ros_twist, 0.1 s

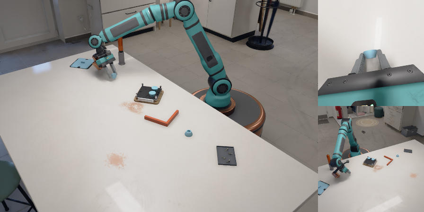R 783 -38 791, -31 40 -86, 79 61 0, 37. Base. Camera 948 1628 1691, -22 -79 -57, -96 27 0

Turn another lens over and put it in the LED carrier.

twist: {linear: {x: 0.002, y: 0.002, z: -0.012}, angular: {x: 0.00, y: 0.00, z: 0.00}}
gripper: {position: 0.031}
cmd_vel: {linear: {x: 0.000, y: 0.000}, angular: {z: 0.00}}
